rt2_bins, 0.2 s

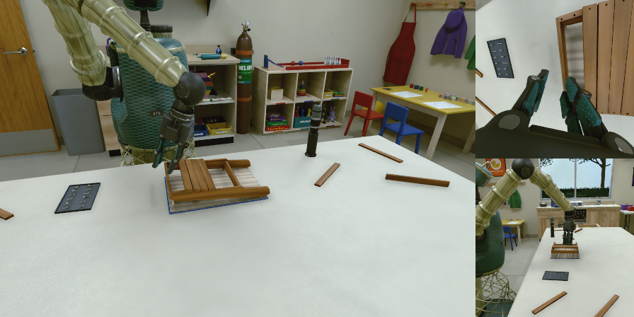R 678 -7 123, -9 -34 -94, 43 83 -35, 34. Base. Camera 1460 -47 517, -85 29 -45, 31 95 2

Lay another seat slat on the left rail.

0 126 100 128 123 123 100 179 128 128 128
